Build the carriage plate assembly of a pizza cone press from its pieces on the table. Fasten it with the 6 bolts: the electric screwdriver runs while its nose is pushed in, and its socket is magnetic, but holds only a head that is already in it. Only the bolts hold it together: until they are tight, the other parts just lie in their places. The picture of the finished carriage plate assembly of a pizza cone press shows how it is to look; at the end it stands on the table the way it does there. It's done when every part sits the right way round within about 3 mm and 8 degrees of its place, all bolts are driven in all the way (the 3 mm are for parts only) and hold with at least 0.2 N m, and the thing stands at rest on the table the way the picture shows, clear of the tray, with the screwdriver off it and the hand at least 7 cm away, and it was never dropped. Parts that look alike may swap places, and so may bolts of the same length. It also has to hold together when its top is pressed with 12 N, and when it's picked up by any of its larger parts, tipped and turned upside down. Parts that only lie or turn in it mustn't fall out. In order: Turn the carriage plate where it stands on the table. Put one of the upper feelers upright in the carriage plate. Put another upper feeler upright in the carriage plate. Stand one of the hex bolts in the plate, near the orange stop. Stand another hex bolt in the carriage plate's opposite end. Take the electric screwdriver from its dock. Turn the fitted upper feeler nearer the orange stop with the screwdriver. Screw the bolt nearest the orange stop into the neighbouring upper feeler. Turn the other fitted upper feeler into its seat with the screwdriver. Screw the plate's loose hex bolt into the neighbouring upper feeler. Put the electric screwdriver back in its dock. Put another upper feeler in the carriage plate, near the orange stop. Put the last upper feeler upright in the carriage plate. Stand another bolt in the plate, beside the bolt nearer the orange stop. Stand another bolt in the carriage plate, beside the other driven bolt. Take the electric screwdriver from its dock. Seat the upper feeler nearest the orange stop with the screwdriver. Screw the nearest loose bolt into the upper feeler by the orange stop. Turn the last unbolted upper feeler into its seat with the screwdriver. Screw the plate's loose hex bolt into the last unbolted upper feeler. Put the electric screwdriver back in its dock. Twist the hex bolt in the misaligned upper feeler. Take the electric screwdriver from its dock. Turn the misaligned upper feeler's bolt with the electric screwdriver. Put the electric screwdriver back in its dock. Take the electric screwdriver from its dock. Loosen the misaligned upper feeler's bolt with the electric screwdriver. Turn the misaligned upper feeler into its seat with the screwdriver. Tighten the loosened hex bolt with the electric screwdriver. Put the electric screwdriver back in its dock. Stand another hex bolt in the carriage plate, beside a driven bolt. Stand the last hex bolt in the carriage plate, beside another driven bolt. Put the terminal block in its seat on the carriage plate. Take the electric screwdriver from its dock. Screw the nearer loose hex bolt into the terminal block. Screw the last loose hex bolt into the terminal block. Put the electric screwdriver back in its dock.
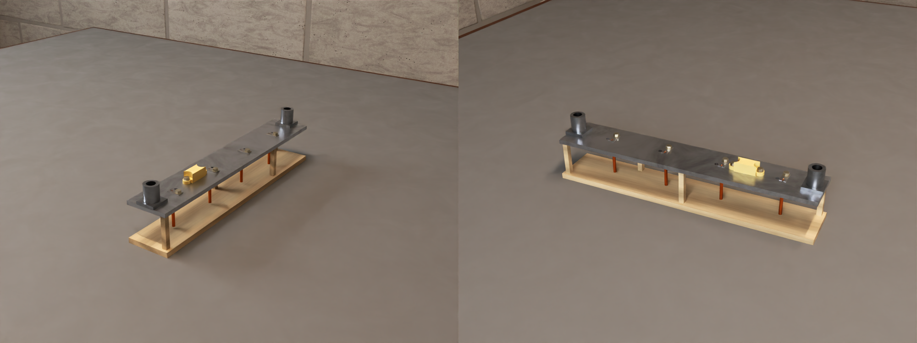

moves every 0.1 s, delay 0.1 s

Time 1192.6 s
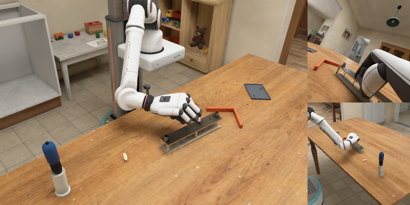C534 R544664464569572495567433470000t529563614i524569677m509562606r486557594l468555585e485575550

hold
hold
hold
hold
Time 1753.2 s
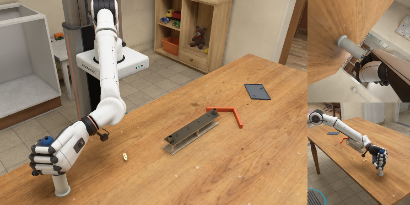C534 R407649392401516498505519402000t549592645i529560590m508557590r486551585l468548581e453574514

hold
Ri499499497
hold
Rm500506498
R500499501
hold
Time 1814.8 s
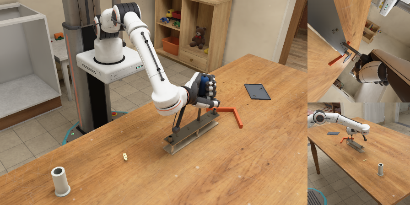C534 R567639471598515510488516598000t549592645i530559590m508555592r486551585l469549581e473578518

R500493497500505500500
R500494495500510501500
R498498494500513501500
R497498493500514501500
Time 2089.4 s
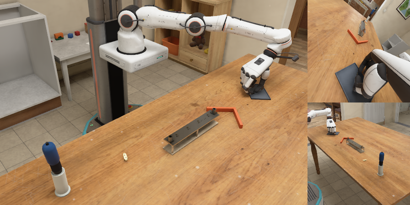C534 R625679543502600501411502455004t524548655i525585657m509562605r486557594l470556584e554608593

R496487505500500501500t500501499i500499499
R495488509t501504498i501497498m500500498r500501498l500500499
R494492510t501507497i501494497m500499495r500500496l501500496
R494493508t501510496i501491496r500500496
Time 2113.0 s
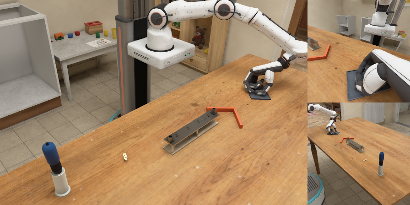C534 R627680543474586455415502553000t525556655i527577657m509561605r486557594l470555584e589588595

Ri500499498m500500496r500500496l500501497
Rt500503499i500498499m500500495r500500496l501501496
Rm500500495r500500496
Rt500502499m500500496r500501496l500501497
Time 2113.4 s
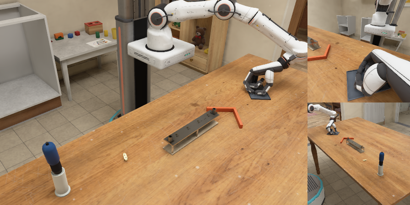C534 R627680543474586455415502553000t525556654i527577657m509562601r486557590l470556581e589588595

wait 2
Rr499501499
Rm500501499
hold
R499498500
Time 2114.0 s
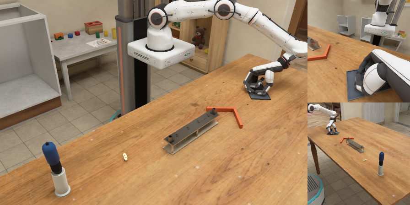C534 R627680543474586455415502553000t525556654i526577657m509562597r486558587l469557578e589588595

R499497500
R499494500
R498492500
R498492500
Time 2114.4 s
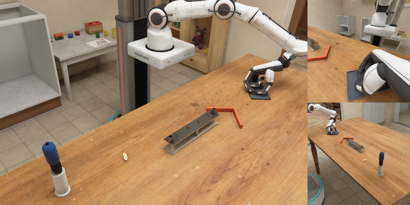C534 R627679543474586455415502553000t525556654i527576657m509563597r485558587l469557578e589587595

R498493501t500502499
hold
hold
R499499500
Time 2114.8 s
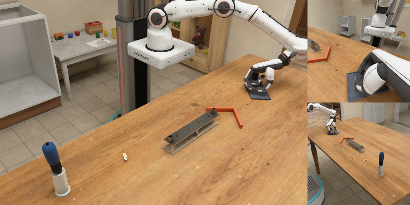C534 R627677544474586455415502553000t524556654i527576657m509563597r485558587l469557578e588585595

hold
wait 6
Rt501502499
hold
hold
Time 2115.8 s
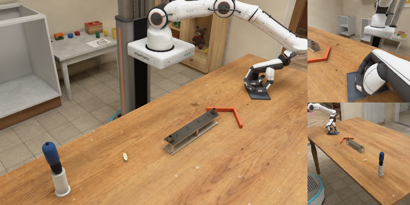C534 R627677544474586455415502553000t524556654i527576657m509563597r485558587l469557578e588585595

hold
R499498500
R499495500
R497491499501500499500
R493485495503499498500
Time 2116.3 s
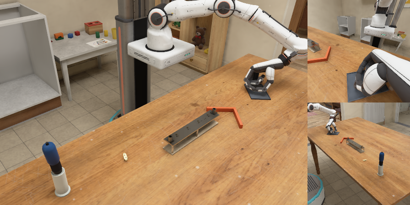C534 R627676544474586455415502553000t525556654i527576657m509563597r485558587l469557578e588585595

R490480491507497498500
R488478489511495497500
R488480490514493495500
R488482490515492494500
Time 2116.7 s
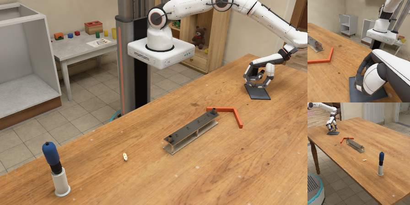C534 R624669541479591463413500549000t525556654i527576657m509563597r485558587l469557578e584576593

R488483490515491494500
R488483489514491493500
R489483489514491493500
R488484488514491492500
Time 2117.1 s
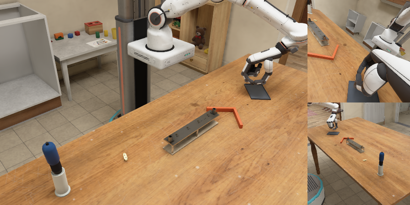C534 R619661537493598483407500536000t525556654i527576657m509563597r485558587l469557578e576565590

R486486487513491491500
R485487486512490491500
R486488486511490490500
R484489485511491489500
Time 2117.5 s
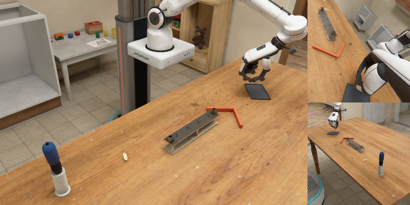C534 R615655532507600503403507522000t525556654i527576657m509563597r485558587l469557578e568557586

R482489484511491489500
R481490484510490489500
R481492484509490489500
R480494483508489488500
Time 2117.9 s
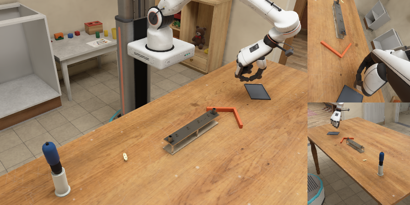C534 R608651526522595522403521510000t525556654i527576657m509563597r485558587l469557578e558551582

R480496482508489487500
R480497482507489487500
R480498481506489487500
R480499482505489487500
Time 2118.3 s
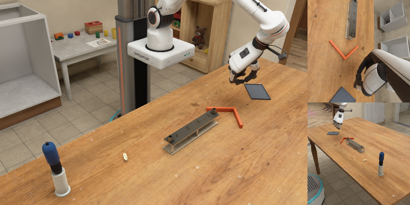C534 R600649518535585539408539497000t525556654i527576657m509563597r485558587l469557578e550549578

R480501482504489487500
R480500482503489487500
R481499483502489486500
R481499483500488486500
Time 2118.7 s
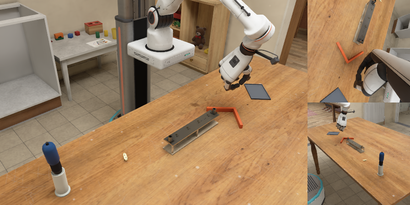C534 R593649511542575551417555487000t525556654i527576657m509563597r485558587l469557578e543549573

R480500483499488486500
R481501483498488487500
R481502484497488487500
R481501485496488487500
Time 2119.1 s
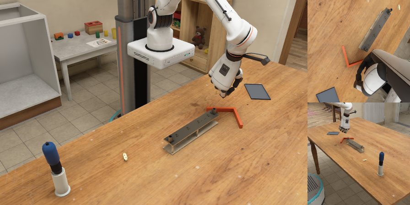C534 R584650502547564561437573472000t525556654i527576657m509563597r485558587l469557578e536549569

R480501485495488487500
R480500485494488488500
R482499485493489489500
R483499485492488489500
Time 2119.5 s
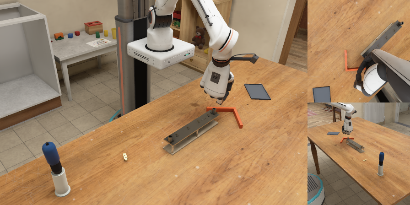C534 R577650496546559566457580459000t525556654i527576657m509563597r485558587l469557578e529550566

R484500486492488489500
R484500485491488490500
R484499485490489491500
R483498485489489491500
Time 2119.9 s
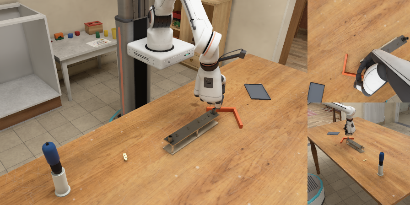C534 R570651489543559569481580443000t525556654i527576657m509563597r485558587l469557578e524551563

R483498486489488492500
R483498486488488493500
R484498487488489493500
R484497488487489494500
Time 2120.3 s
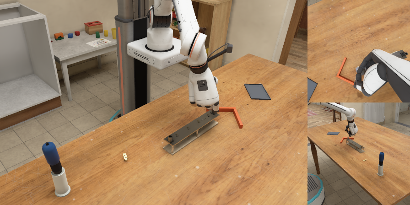C534 R562651480537565566506569428000t525556654i527576657m509563597r485558587l469557578e519551562

R484497488487489495500
R484498487486489496500
R484499486486489496500
R484499486486489497500
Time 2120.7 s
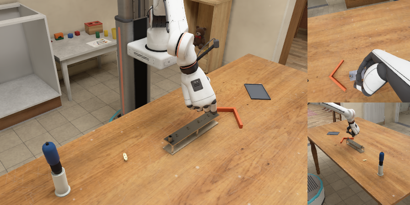C534 R555650473531575558525553419000t525556654i527576657m509563597r485558587l469557578e514550563

R484500487486489498500
R485501488486489498500
R485502488485489499500
R483505488485489500500
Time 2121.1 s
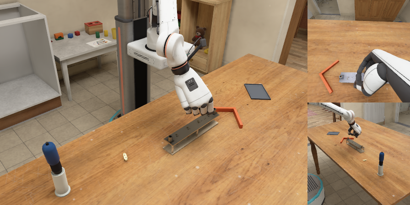C534 R548651467525584548540536416000t525556654i527576657m509563597r485558587l469557578e511551562

R483506489485489501500
R482508489485490501500
R483508489485490502500
R484510490486489503500
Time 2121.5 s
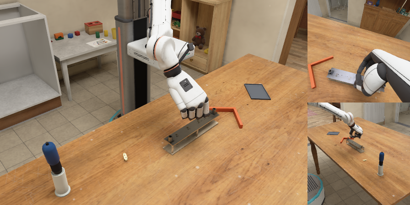C534 R541654460518593532555517418000t525556654i527576657m509563597r485558587l469557578e508551562

R485512490487490504500
R486514490490494503500
R490514492494498501500
R495511496
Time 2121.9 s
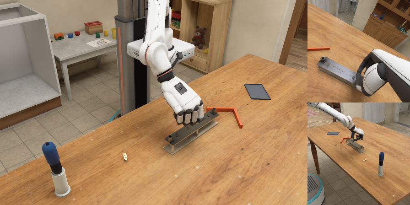C534 R533660453509599513567504426000t525556654i527576657m509563597r485558587l469557578e505552561

R498506500
R500502502
hold
hold
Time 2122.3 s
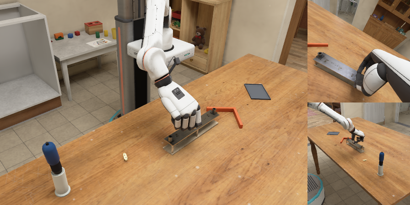C534 R532663452509599511567502426000t525556654i527576657m509563597r485558587l469557578e505554560

R500498501
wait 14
Rt500503499r500501499l501500499
R502500502i500498499m500500498r500501498
R503501504r500501497l501500498
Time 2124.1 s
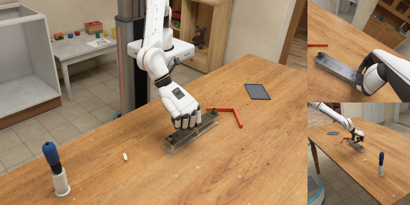C534 R532663452509599511567502426000t525556654i526576657m509563597r486559586l469557578e505554560

R504502506500499501500m500500497
R505503507t501504498r500501498l500501498
R505503505
R503502503m500500499
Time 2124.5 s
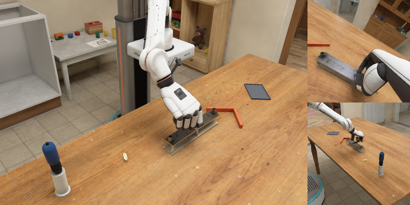C534 R534665454508599511568503426000t525556654i526576657m509563594r486559583l469558576e505553560

R501501502r500500499
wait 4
R500499501
hold
hold
R499500501499501499500
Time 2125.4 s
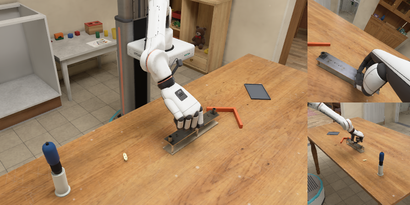C534 R534666454508599511568503427000t525556654i526576657m509563593r486559583l469558575e506553560

hold
R500500502
hold
hold
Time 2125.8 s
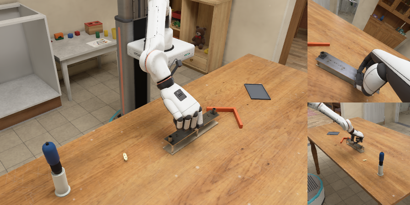C534 R534666454509599511567502426000t525556654i526576656m509563593r486559583l469558575e506553560

hold
hold
hold
hold
R500500501500499500500
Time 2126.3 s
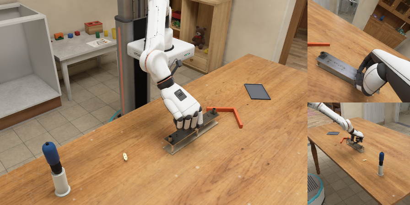C534 R534667454509599511567502426000t525556654i526576656m509563593r486559583l469558575e506553560

R499500501
hold
R499499502
hold
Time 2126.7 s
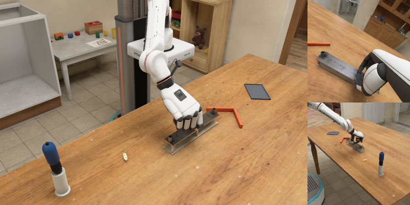C534 R534667454509599511568502427000t525556654i526576656m509563593r486559583l469558575e505554560

R499499502
R499499502
hold
R500499501
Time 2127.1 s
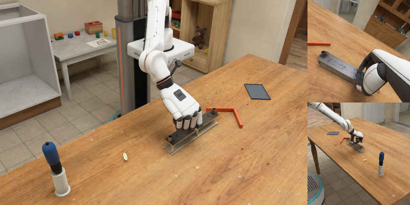C534 R534667454509599511568502426000t525557654i526576657m509563593r486559583l469558575e505553560

R500500501502500502500
R502500500505500505500
R503500499506500506500
R503499498507500507500
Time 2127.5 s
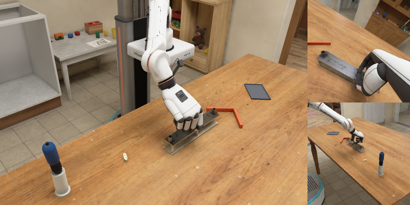C534 R534667454505599516568508427000t525557654i526577657m509563593r486559583l469558575e506554559

R503499498507500507500
R503500498507500507500
R503500498507500508500
R503500498508500508500
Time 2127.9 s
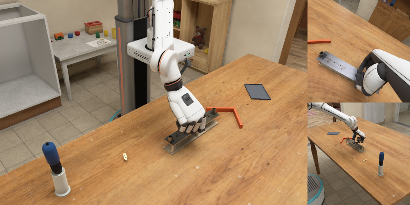C534 R534667453495596527566523428000t525557654i526577657m509563593r486559583l469558575e509559556

R503500499506500506500
R501499500
hold
R500499502
